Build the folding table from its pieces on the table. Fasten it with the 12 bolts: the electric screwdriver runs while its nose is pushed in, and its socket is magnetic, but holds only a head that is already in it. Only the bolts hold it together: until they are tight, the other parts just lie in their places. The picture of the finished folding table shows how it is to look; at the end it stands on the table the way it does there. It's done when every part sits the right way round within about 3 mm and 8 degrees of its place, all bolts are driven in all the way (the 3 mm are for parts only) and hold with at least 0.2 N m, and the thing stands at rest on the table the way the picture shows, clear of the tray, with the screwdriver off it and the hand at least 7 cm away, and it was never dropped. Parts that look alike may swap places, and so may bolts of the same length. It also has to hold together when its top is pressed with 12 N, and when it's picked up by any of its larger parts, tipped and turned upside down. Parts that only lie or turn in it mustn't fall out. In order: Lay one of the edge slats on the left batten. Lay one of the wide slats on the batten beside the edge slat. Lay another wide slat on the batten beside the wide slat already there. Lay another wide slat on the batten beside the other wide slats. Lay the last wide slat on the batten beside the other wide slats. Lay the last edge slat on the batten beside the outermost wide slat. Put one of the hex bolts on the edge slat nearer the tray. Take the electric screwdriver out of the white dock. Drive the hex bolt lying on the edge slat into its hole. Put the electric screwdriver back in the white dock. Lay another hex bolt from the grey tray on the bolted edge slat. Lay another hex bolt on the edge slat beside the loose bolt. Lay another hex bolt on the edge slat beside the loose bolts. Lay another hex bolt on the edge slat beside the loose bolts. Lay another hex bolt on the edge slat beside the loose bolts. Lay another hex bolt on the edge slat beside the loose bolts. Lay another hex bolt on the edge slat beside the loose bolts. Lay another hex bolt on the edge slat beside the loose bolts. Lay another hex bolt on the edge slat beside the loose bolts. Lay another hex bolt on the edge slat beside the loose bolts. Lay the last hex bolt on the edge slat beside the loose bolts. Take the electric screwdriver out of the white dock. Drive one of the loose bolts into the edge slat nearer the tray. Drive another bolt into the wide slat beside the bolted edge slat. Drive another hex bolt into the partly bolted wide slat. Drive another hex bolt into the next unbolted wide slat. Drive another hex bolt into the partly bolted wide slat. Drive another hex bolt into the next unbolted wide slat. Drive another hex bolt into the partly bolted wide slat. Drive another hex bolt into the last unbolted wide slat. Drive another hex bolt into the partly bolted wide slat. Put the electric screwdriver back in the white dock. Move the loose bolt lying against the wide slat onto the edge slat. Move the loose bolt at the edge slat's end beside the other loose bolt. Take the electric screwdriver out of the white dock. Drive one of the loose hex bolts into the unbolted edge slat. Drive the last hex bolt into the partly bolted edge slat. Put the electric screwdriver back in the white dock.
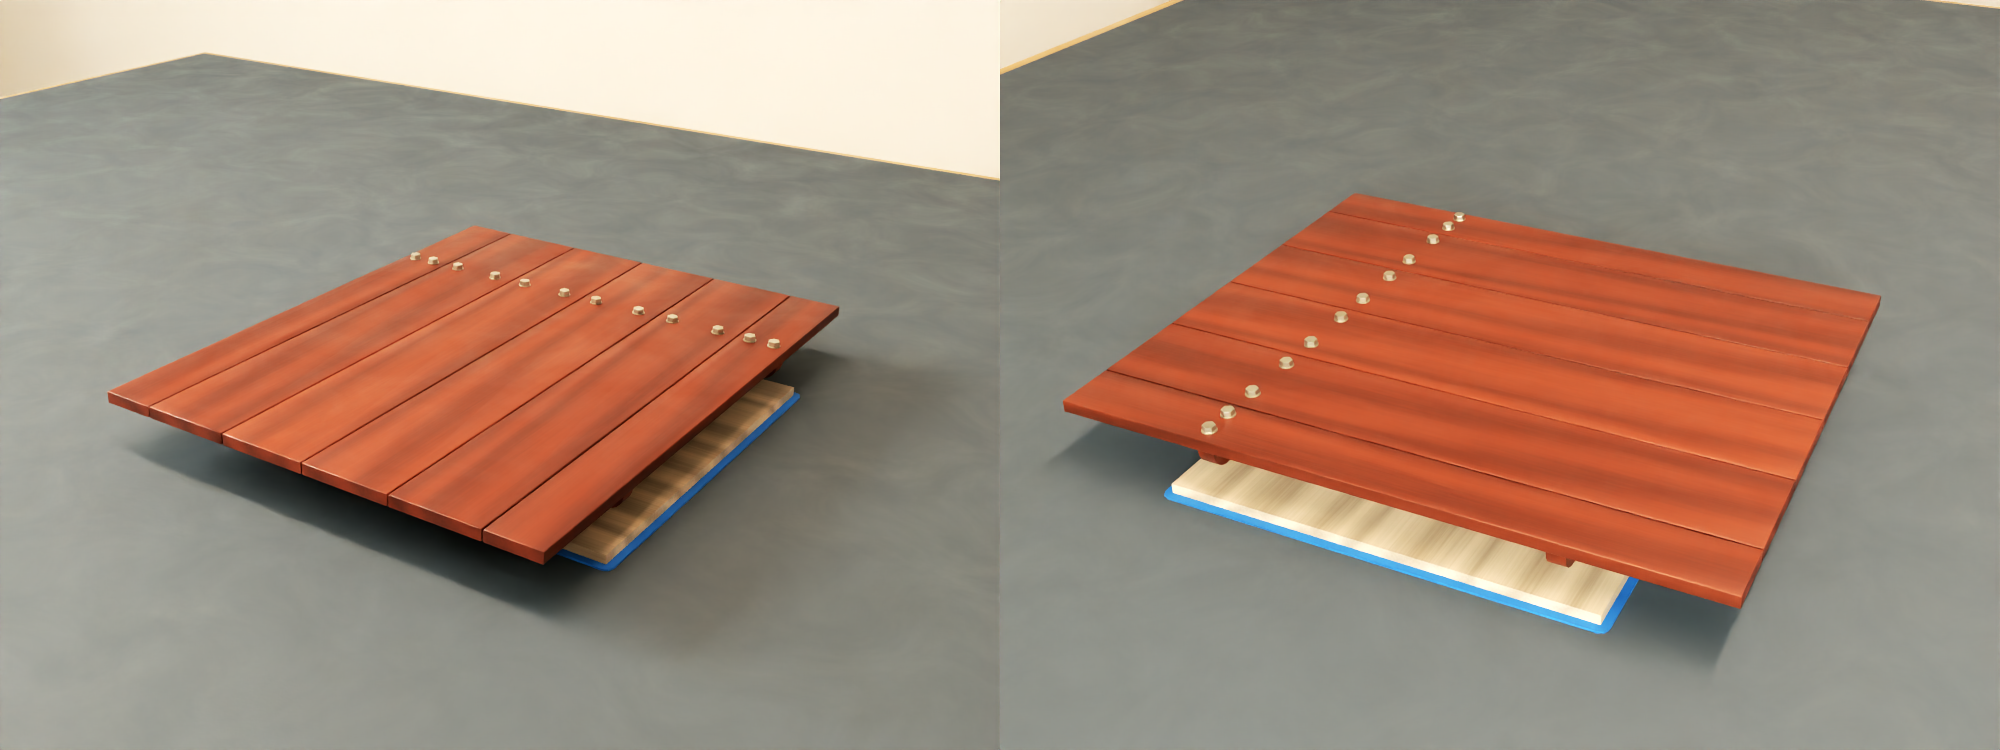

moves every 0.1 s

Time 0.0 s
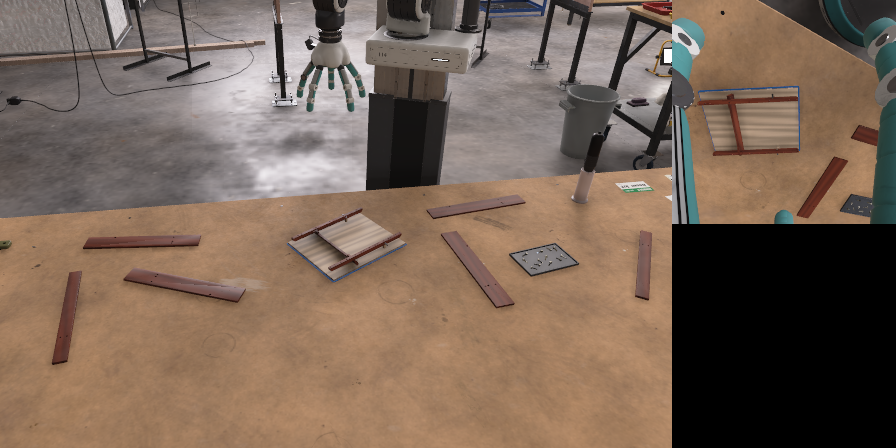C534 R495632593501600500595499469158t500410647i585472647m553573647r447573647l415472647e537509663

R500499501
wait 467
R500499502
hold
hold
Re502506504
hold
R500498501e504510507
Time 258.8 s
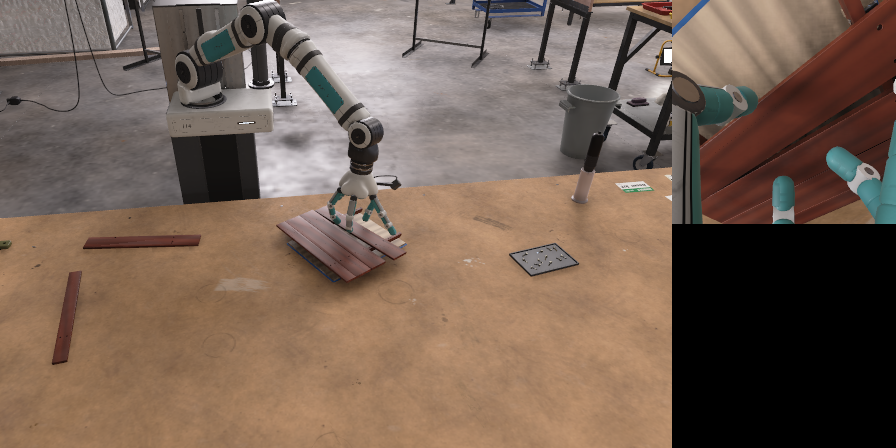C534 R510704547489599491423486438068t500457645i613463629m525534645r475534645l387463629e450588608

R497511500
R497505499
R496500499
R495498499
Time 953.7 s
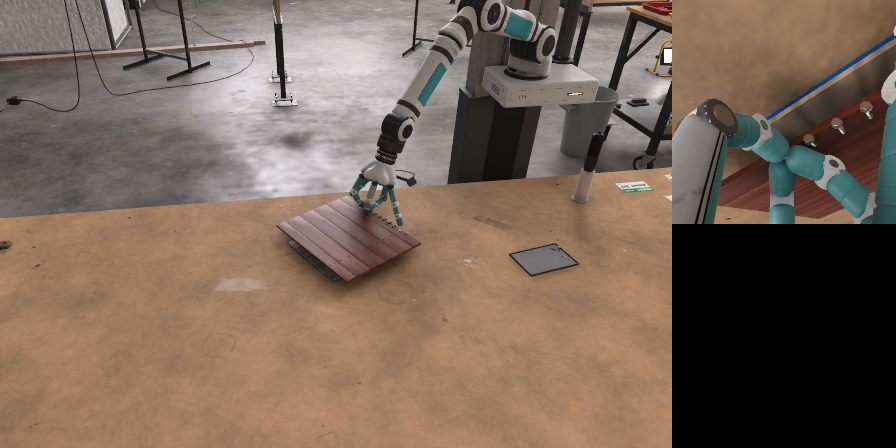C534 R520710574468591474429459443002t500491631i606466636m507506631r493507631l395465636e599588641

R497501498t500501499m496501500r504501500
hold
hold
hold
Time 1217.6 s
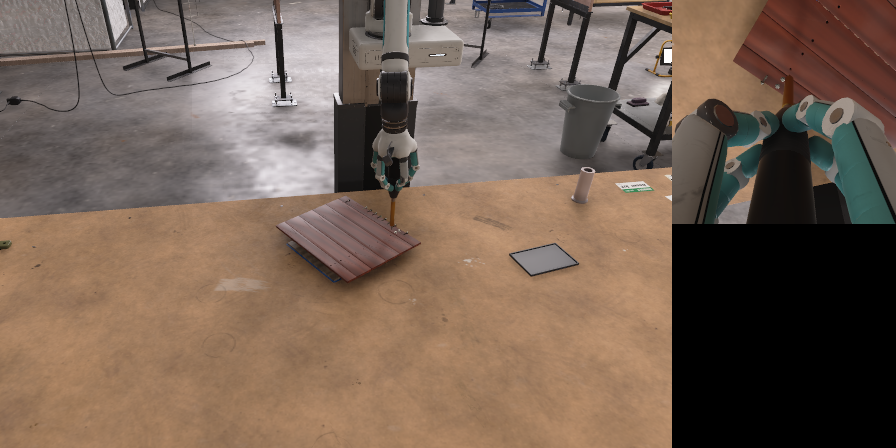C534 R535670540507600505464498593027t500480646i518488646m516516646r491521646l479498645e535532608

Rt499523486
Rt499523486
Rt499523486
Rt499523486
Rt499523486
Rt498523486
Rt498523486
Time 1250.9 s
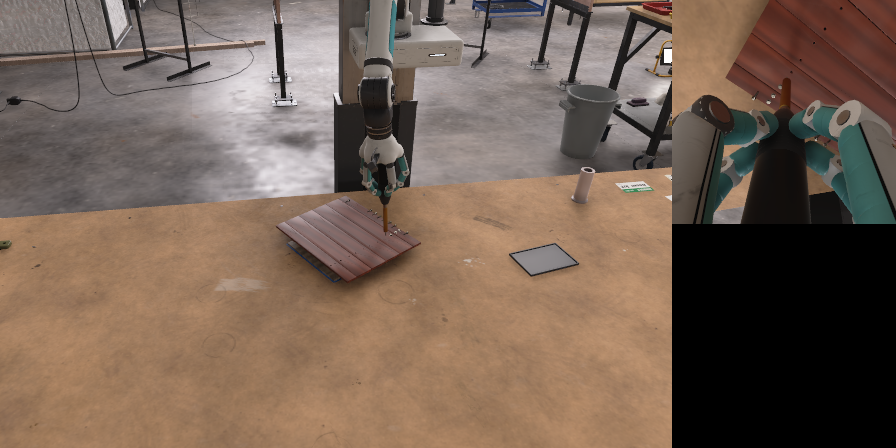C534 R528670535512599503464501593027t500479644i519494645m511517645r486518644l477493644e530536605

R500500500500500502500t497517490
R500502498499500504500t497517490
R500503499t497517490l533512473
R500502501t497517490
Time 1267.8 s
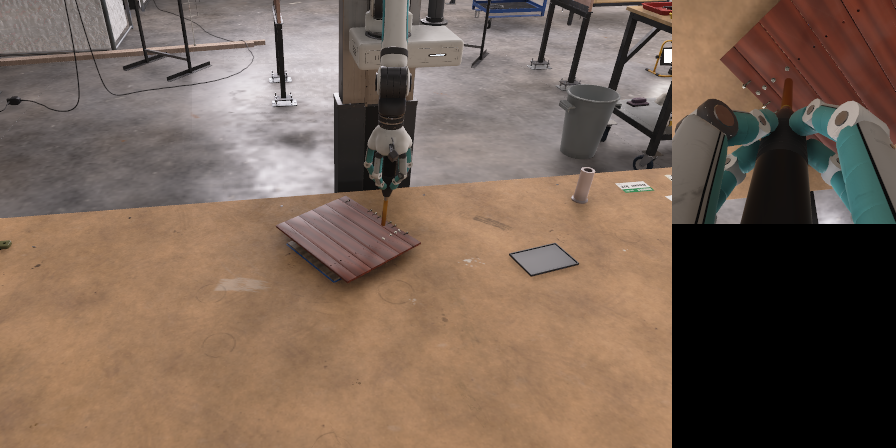C534 R531666538499600499437500577027t500479647i520493646m512517647r487518647l479493647e535529610

R508500516496461508500t499526484
R508500517497461509500t499526484i468509478
R507500517498461510500t499526484
R507500517499461511500t499526484
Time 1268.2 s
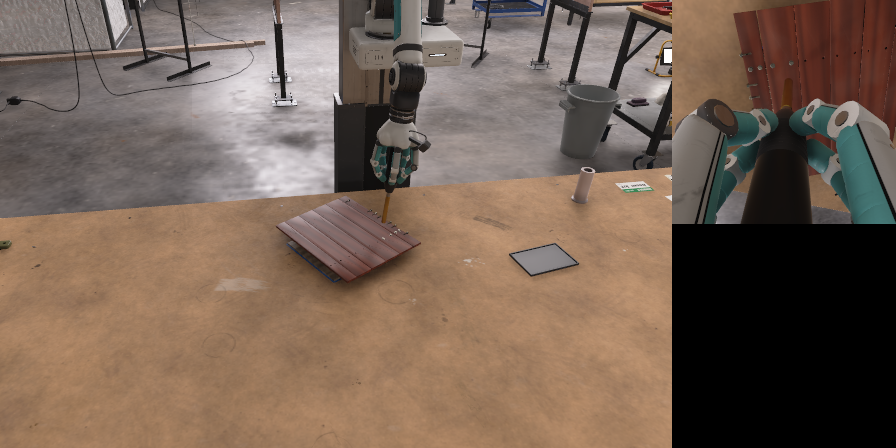C534 R534667545489599491405492530027t500479647i520493646m512517647r487518647l479493647e540524614

R508499516500461511500t499526484
R508500516501461512500t499526484
R507500517502462513500t499526484
R507500517503462514500t499526484
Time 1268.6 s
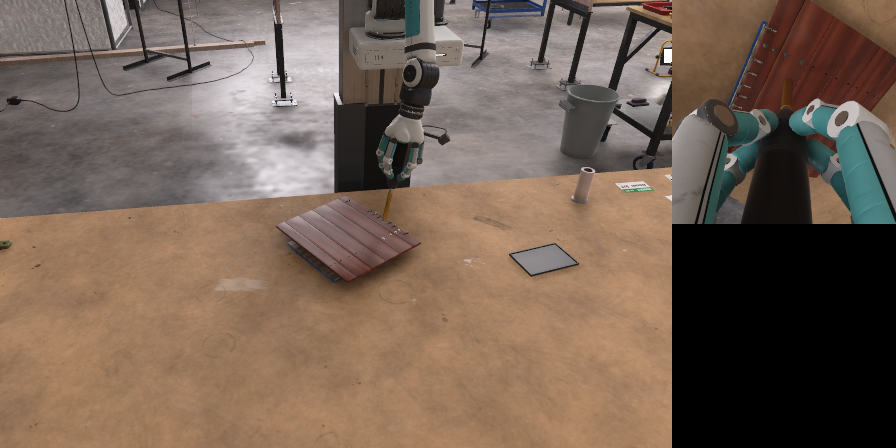C534 R537667552479596482407475474027t500479647i520493646m512517647r487518647l479493647e545521618

R507500517504463515500t499526484
R508500517505463516500t499526484m480473476
R508501516506463517500t499526484r517468475
R507501516507464517500t499526483
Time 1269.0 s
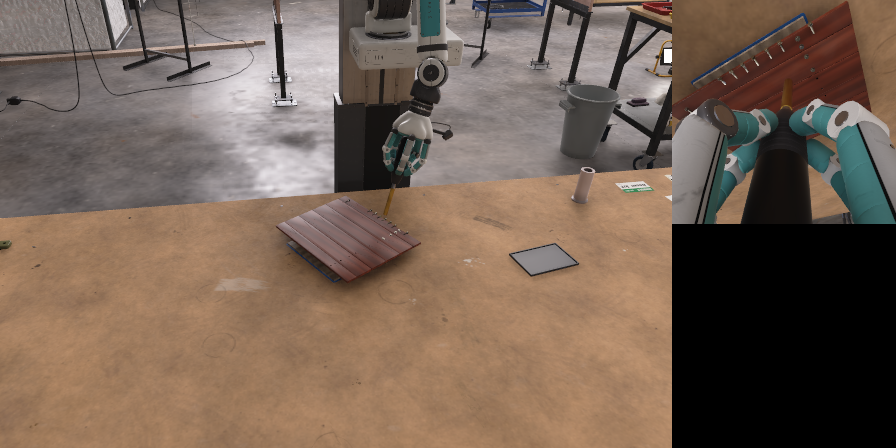C534 R540668558469592474443460428027t500479647i520493646m512517646r487518647l479493647e551520620

R507502516508465518500t499526484
R506502516508465519500t499526484i469508478
R506503516509466520500t499526484m481473477
R506504516510467520500t499526484
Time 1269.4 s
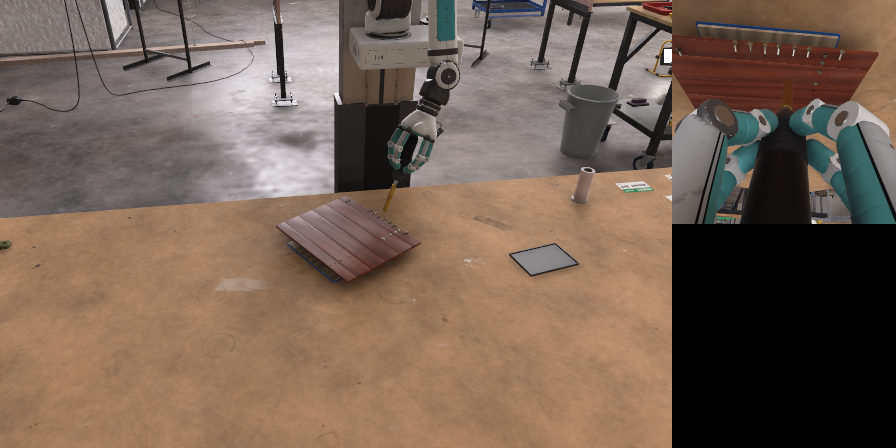C534 R543669565460585466498462407027t500479647i520493646m512517646r487518647l479493647e557521620

R507505516511467521500t499526484
R507506516512468522500t499526484r518468474
R507506516513469523500t499526484
R506507516514470523500t499526484
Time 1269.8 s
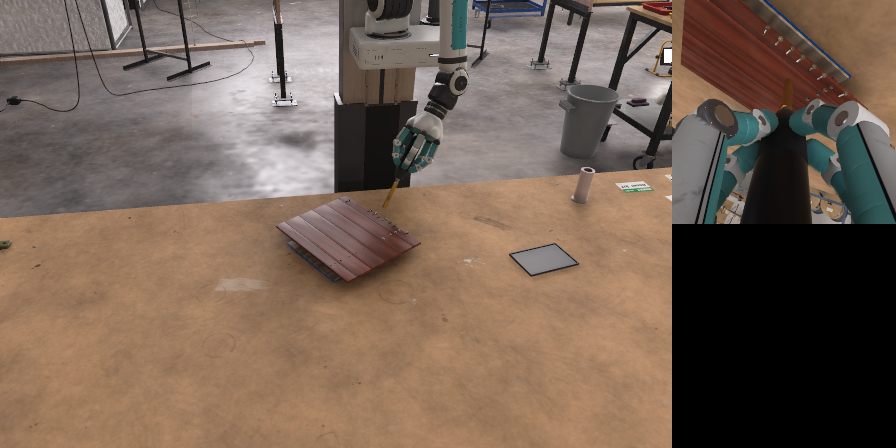C534 R546672571451577459551487415027t500479647i520493646m513517646r487518647l479493647e566525619

R506507516515471524500t499526484r517468475
R506508516515472524500t499526484
R506508515516473525500t499526484
R506509514517473526500t499526484
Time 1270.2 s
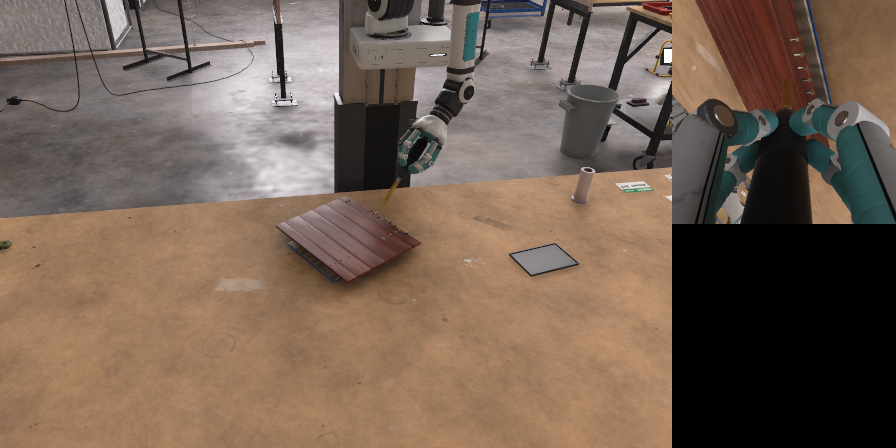C534 R549676577444568453579528445027t500479647i520493646m513517646r487518647l479493647e577532618

R506510514517474526500t499526484
R506511514518476526500t499526484i469508479
R506511514518477527500t499526484m480474477
R506511514519478528500t499526484
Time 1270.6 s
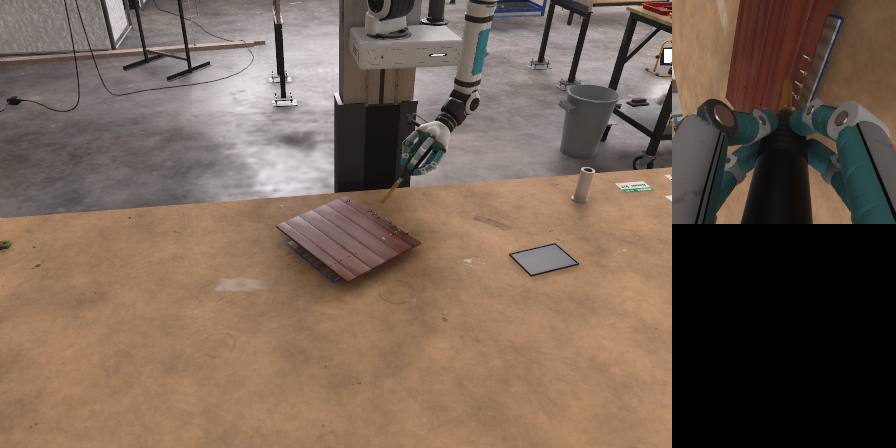C534 R551680582437557448572568487027t500479647i520493646m512517646r487518647l479493647e588543618

R507512514520478528500t499526484
R507512515521480529500t499526484
R506512515521481529500t499526484
R506512515521482529500t499526483
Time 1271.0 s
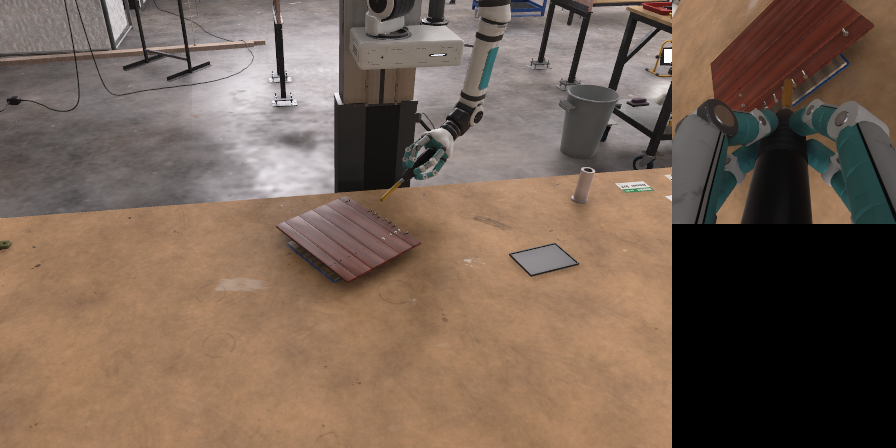C534 R554685588431546443535589529027t500479647i520493646m512517646r487518647l479493647e600555621

R506512514521483530500t499526483
R507512514522485531500t499526483
R507512514523486531500t499526484
R506512514523487530500t499526484
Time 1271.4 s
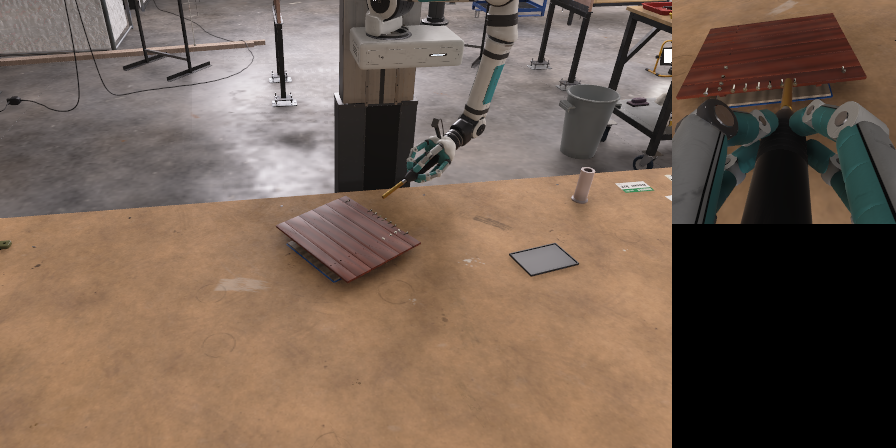C534 R557691594427532440486579560027t500479647i519494646m512517646r487518647l479493647e610569627

R505512513523488531500t499526484m481473477
R505514513524490531500t499526484
R503517512523492529500t499526484
R497519505515495520500t499526484
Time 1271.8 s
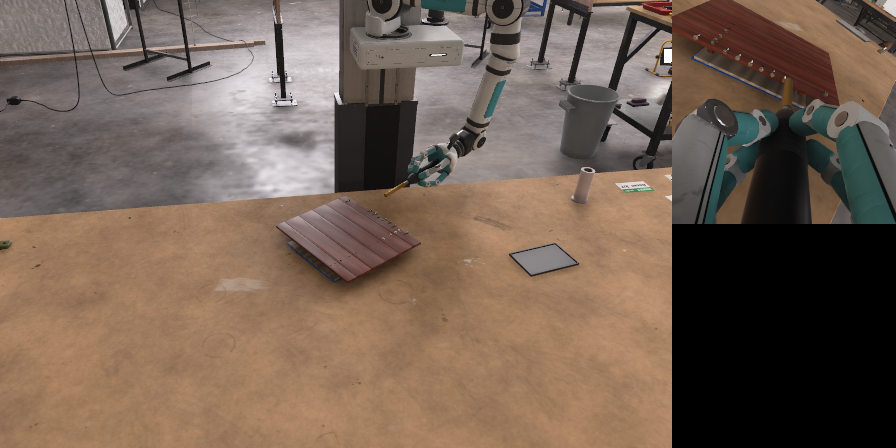C534 R560697599425520437448539576027t500479647i519494646m512517646r487518647l479493647e616583633

R491520497507497509500t499526484
R488514492t499526484r518468474
R489506492t499526484
R493500495t499526484
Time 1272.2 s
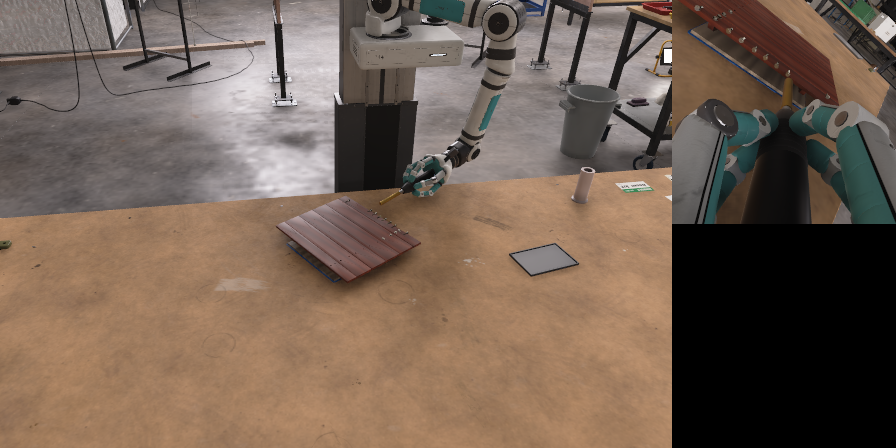C534 R556703596425518437443530576027t500479647i519494646m512517646r487518647l479493647e613591629

Rt499526484
Rt499526485i470508480
Rt499526485m481473478
Rt499526484
Rt499526484
Rt499526484
Rt499526484
Rt499526484i470507480l534514473
Rt498526484
Rt498526484m482474478
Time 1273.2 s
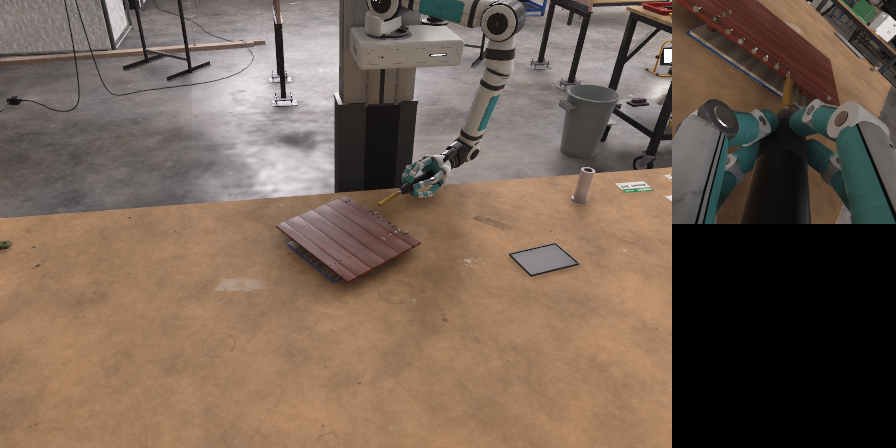C534 R555703596425518437443530576027t500479647i519493646m512517646r487518647l479493647e613591629

Rt498526484
Rt498526484
Rt498526484
Rt498526484
Rt498526484
Rt498526484
Rt498526484
Rt498526483
Rt498526483l534515473
Rt498526483
Rt498526484i471507481
Rt498526484
R498500500t498526484
R496501498t498526484
R494501497t498526484
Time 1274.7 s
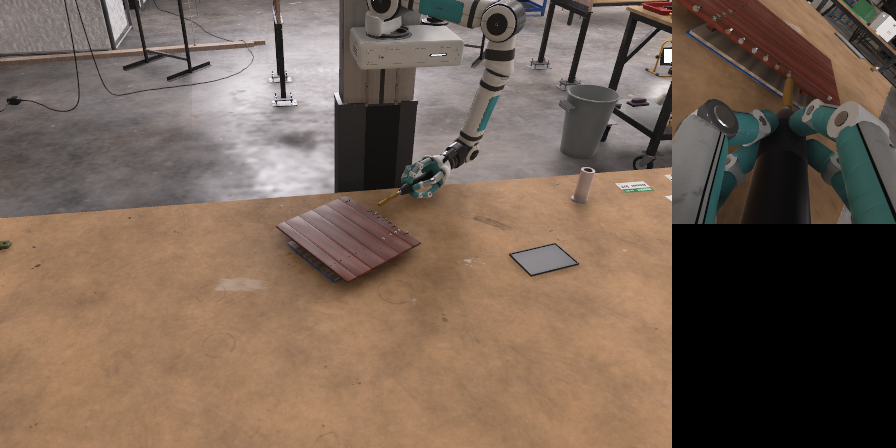C534 R555703595425518437443530576027t500479647i519493646m512517646r487518647l479493647e612591628

R492500496t498526484
R491500495t498526484m482474479
R492500495t498526484
R493499495t498526484
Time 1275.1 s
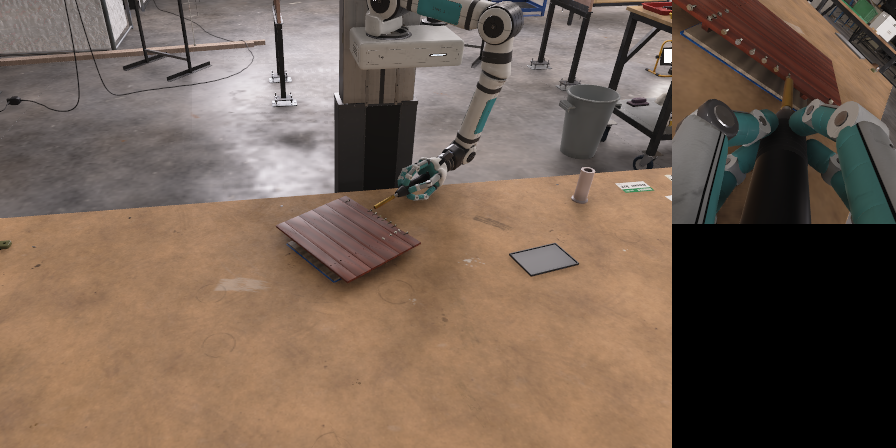C534 R552704593425518437443530576027t500479647i519493646m512517646r487518647l479494647e610592624

R494499496t498526484
R495500497t498526484
R496500498t498526484
R496499498t498526484
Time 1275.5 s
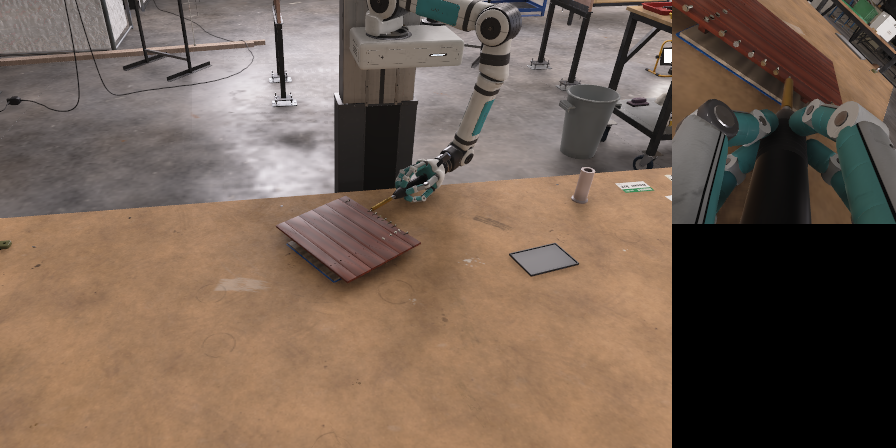C534 R550704591425518437443530576027t500479647i519493646m512517646r487518647l479494647e608592622

R496499499t498526484
R497500500t498526484l535514473
R497501500t498526484
R497501499t498526484
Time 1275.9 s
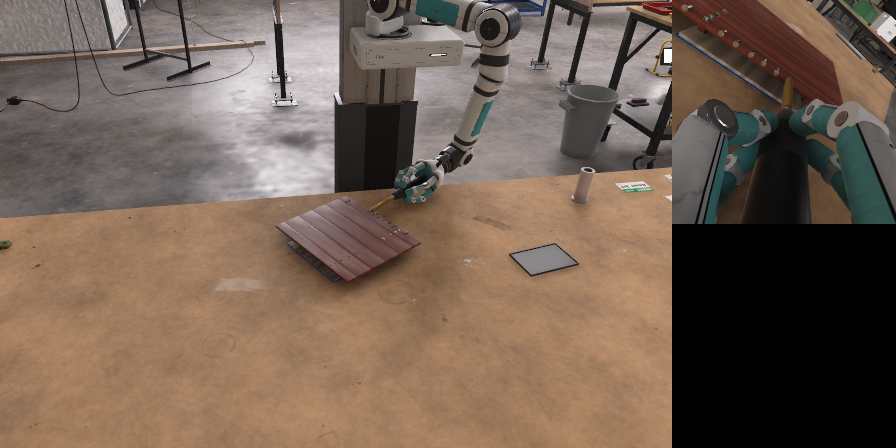C534 R549705591425518437443530576027t500479647i519493646m512517646r487518647l479493647e607593621

R497501499t498526484
R497502499t498526484
R496502498t498526484i472507482m482475479
R495501498t498526484
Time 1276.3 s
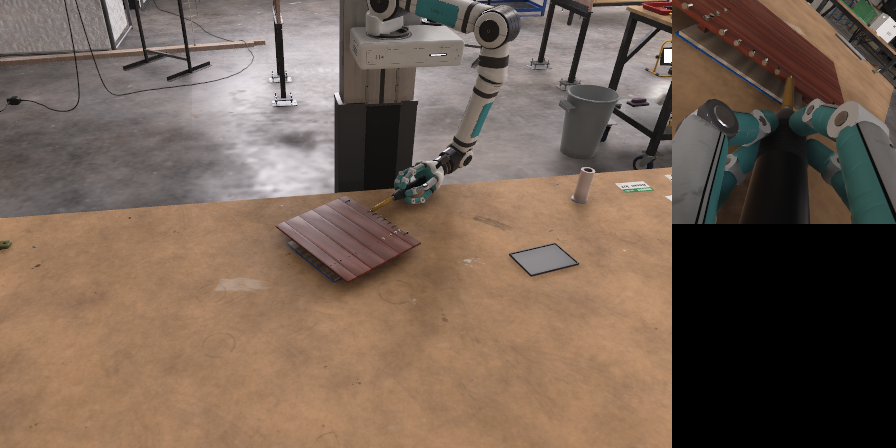C534 R549706590425517437443530576027t500479647i519493646m513517646r487518647l479494647e607594621

R495500498t498526484r517467474
R495500498t498526484
R495500497t498526484i472508482
Rt498526484
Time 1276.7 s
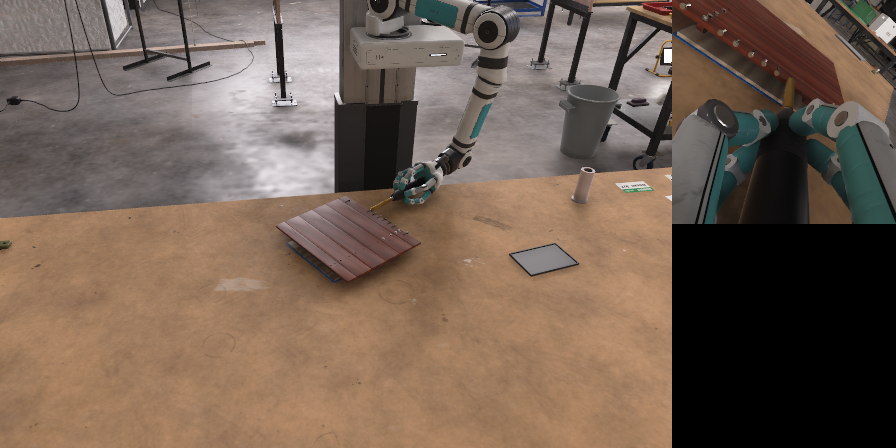C534 R548706590425517437443530576027t500479647i519493646m513517646r487518647l479494647e606594620

Rt498526484
R497499499t498526484
R499498501t498526484
R500497503t498526484m481475480
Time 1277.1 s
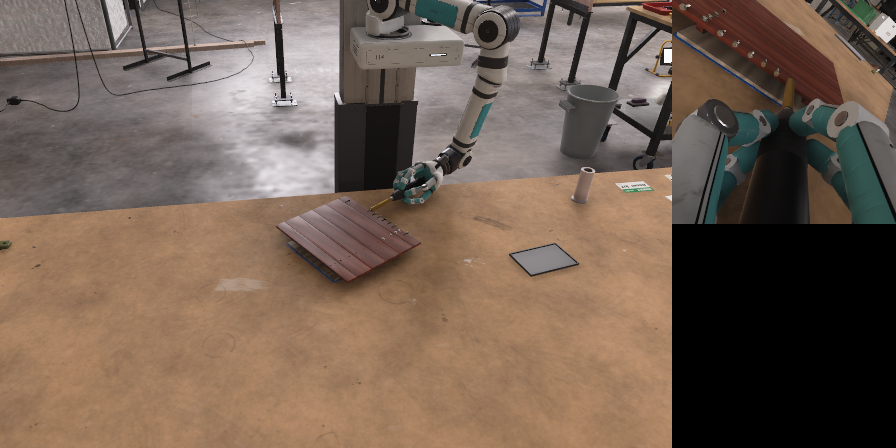C534 R549705590425517437443530576027t500479647i519493646m513517646r487518647l479494647e607594621

R501496503t498526484
R503496504t498526484
R505496505t498526484
R507496507t498526484
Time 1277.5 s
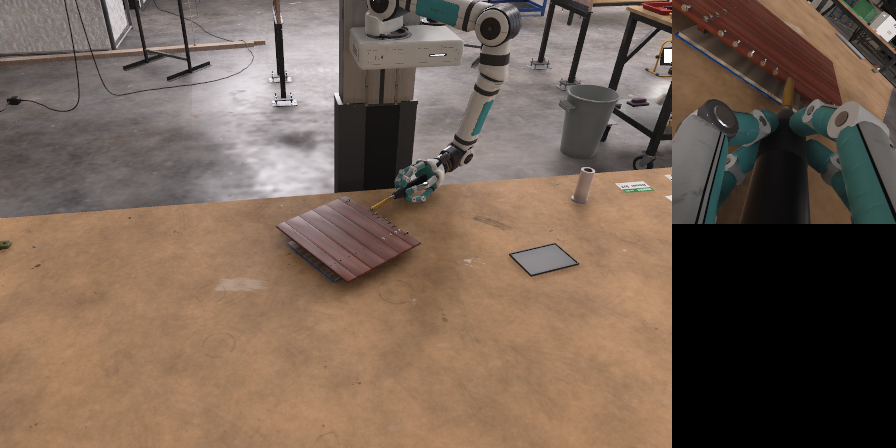C534 R550704591425518437443530576027t500479647i519494646m512517646r487518647l479493647e608592623

R509496508t498526484
R510497509t498526484m482475480
R509497509t498526484
R506497508500500499500t498526484
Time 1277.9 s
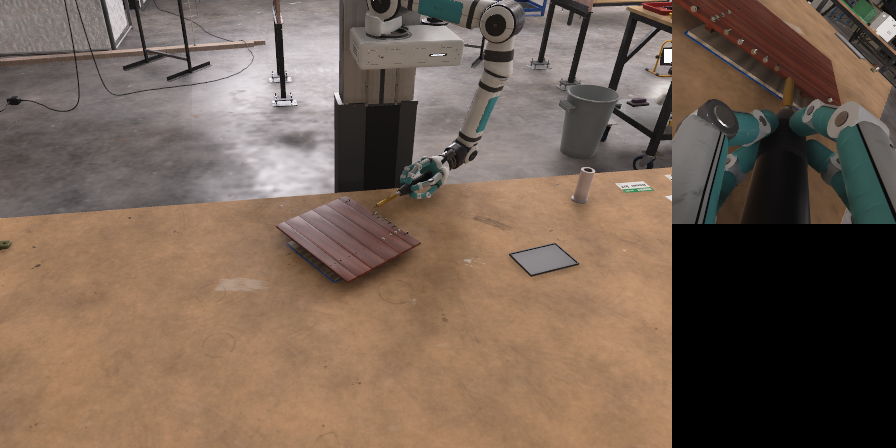C534 R554703595425518437443530576027t500479647i519494646m512517646r487518647l479493647e612591627

R503498504t498525484l535514472
Rt498525484
Rt498526484
Rt498526484
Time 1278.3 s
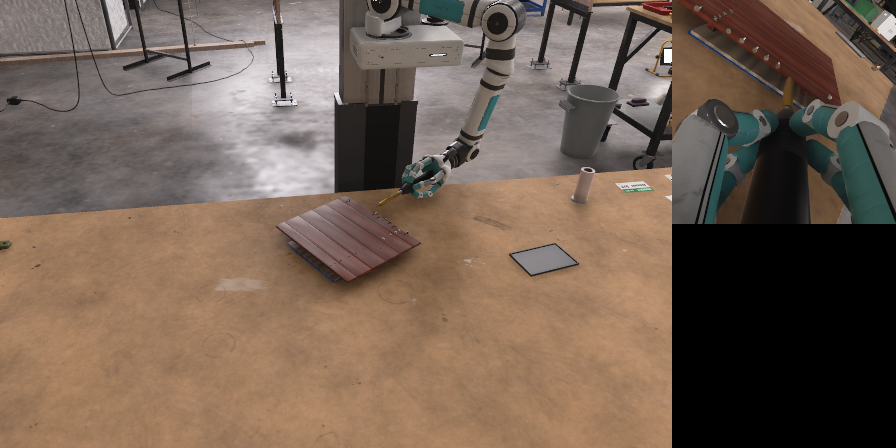C534 R555703596425519437443531576027t500479647i520494646m512517646r487518647l479493647e613591629

Rt498526484i473507483
Rt498525484
Rt498525484
Rt498526484l535515472
Rt497526484r518467473
Rt497525484
Rt497525484i473506483
Rt497526484
Rt497526484
Rt497526484
Rt497526484
Rt497526484
Rt497526484
Rt497526484
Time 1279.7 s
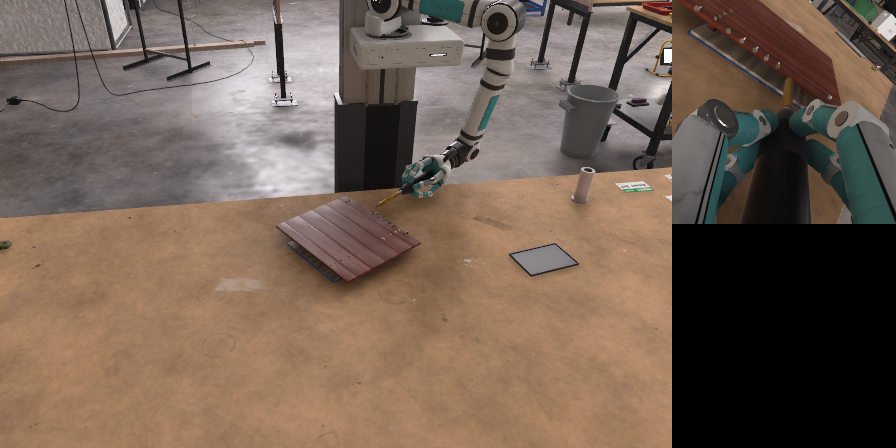C534 R555703596425519437443531576027t500479647i519493646m512517646r487518647l479493647e613591629

Rt497526484
Rt497526484
Rt497526484
R498497499501500499500t497526484
R496492495503500497500t497526484
R494484489505500494500t497526484
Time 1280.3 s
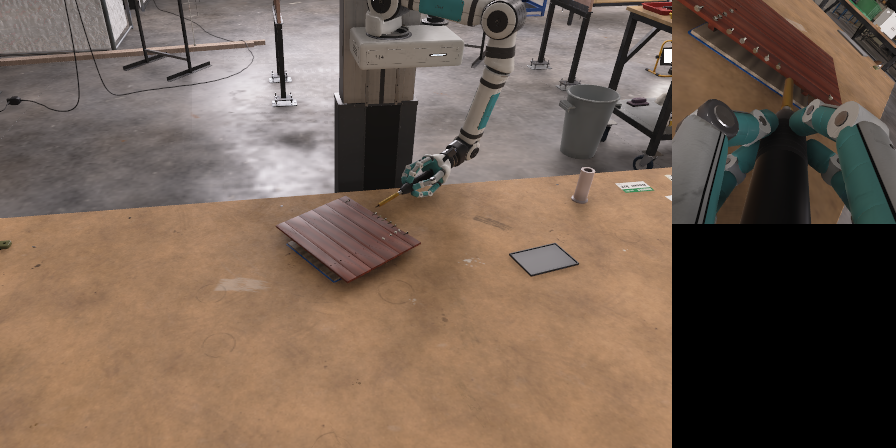C534 R555702595425521437444530577027t500479647i519493646m512517646r487518647l479493647e612588627

R493477483508500490500t497526484
R491471479510500487500t497526484m483475481
R489468477511500486500t497525484
R489467476511500485500t497526484
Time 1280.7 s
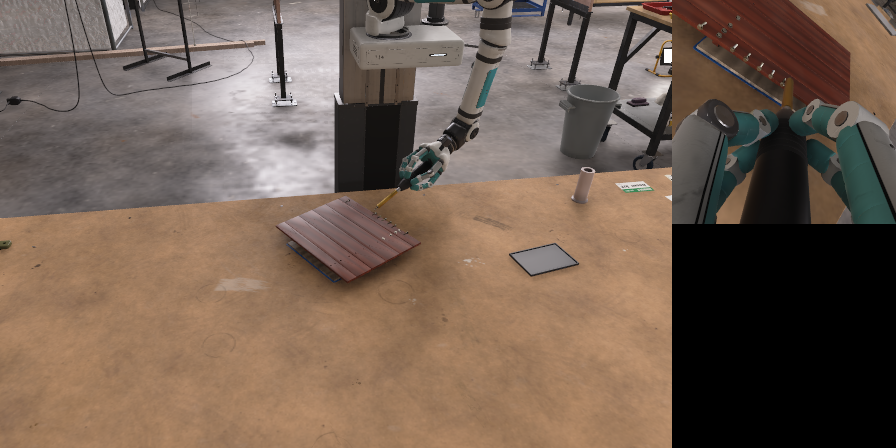C534 R552692586431542441449529581027t500479647i520493646m513517646r487518647l479493647e600564618

R489468475511501484500t497526484m482476481
R488469475509502483500t497526484i473507484
R487469475506505481500t497525484
R487469475502511478500t497525484
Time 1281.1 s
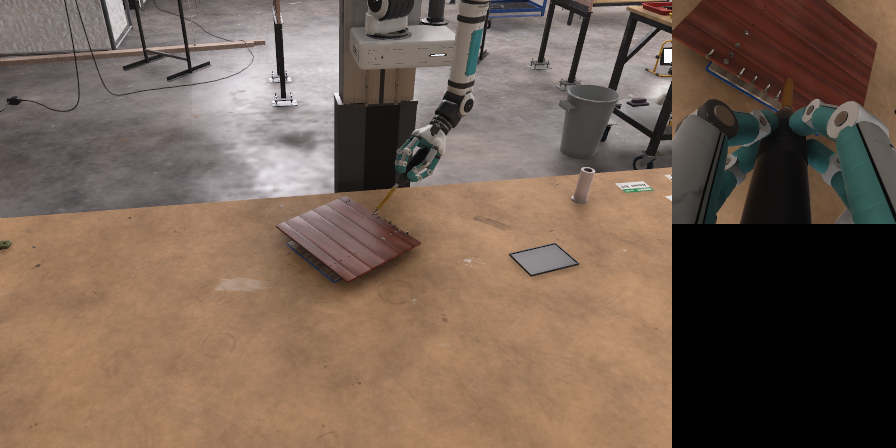C534 R547680575443566451459529587027t500479647i520493647m512517646r487518647l479494647e578537615

R487471475498518475500t497525484
R488476477494525473500t497525484
R489483481490530474500t497526484
R491489485487533477500t497526484
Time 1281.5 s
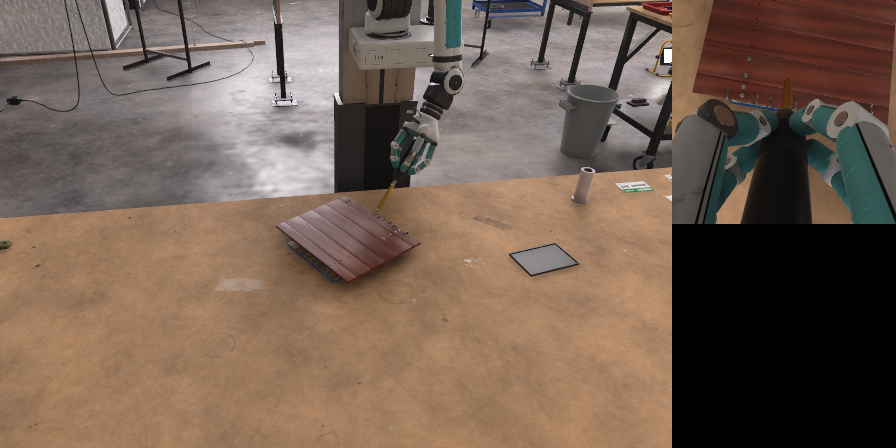C534 R543671566457582462504544590027t500479647i520493647m512517646r487518647l479494647e560523619

R493493489487535479500t497525484
R495495491487535481500t497525484
R495496493487536482500t497525484
R494496494487536482500t497525484
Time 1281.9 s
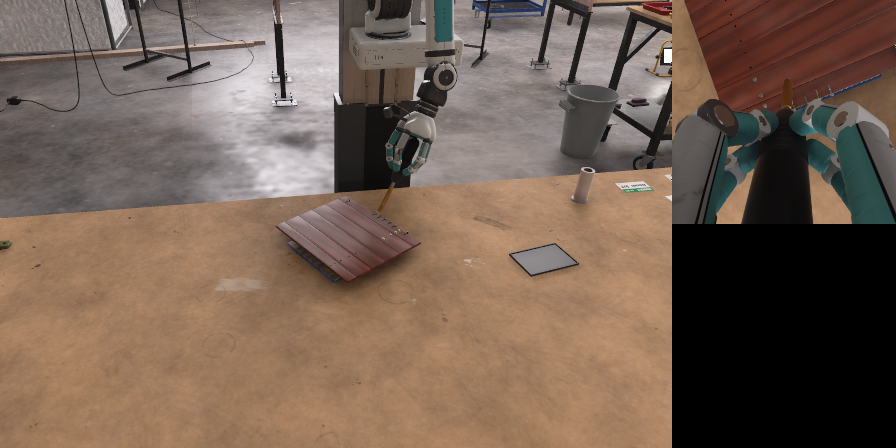C534 R541669561463587467560550563027t500479647i520493647m513517646r487518647l479494647e555521620

R494496493487536483500t497526484l535514471
R495496493488537483500t497526484i473507483
R495496493489537483500t497525484l535514472
R494496492489537483500t497525484
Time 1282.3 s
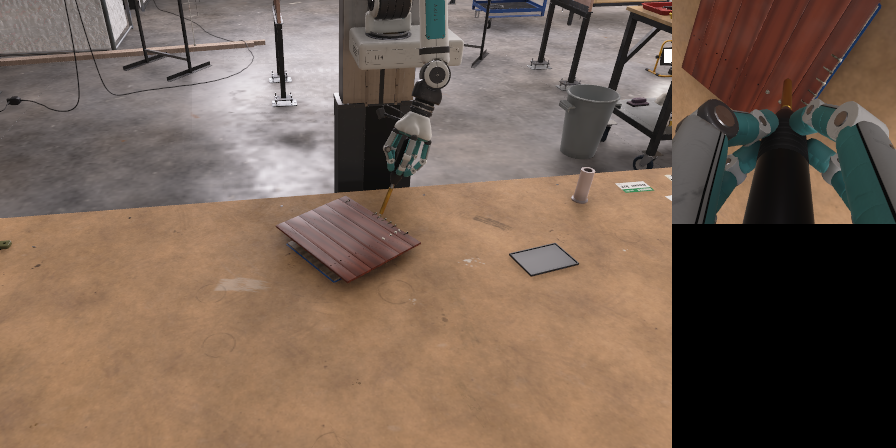C534 R540668558468590470592537512027t500479647i520493647m513517646r487518647l479494646e551520620

R493497493490538484500t497525484
R494497493491538485500t497525484
R494497492491538485500t497525484
R495497492492539485500t497525484m481477481
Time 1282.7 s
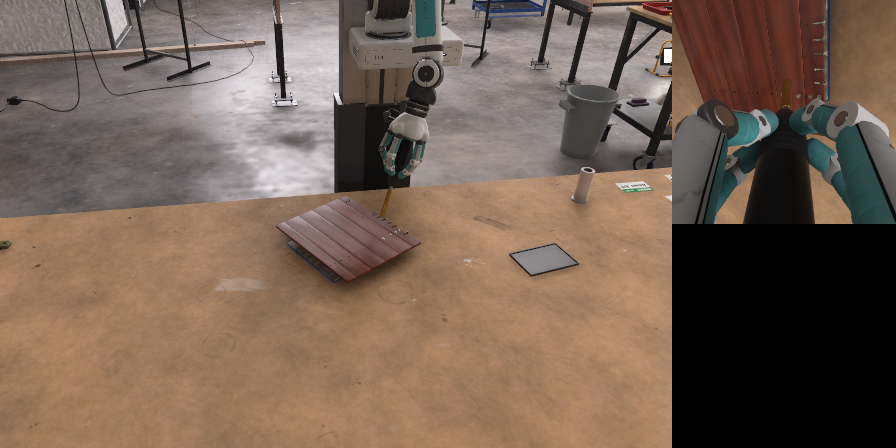C534 R538668554473593474588513455027t500479647i520493647m513517646r487518647l479494646e548520619

R494497493492539486500t497525484l535513472
R494497493493539487500t497525484
R494497493493539487500t497525484
R494496492493540487500t497525484
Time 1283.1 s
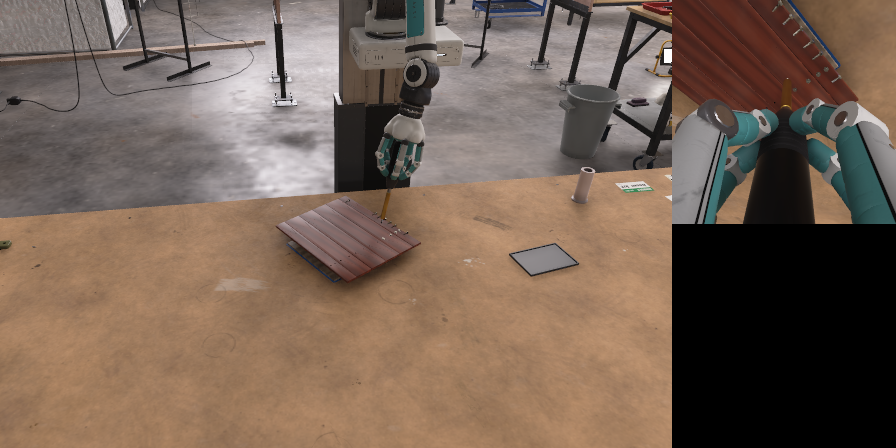C534 R536667551478595479549492413027t500479647i520493647m513517646r487518647l479494646e545521618

R494496492494540487500t497525484
R494496493495540488500t497525484
R494496493495540489500t497525484
R494496493496540489500t497525484
